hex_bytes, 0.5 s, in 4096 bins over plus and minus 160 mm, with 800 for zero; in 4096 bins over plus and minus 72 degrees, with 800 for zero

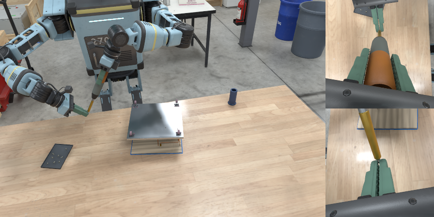R -387 739 916, 67 72 18, 27 -1 -96, 2. L -290 580 943, -48 87 -13, 5 18 98, 34. Base. Camera 927, -2 62 78, 100 4 0

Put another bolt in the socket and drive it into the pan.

8078027F7800800800FFF81E81581E800800800FDE800800800
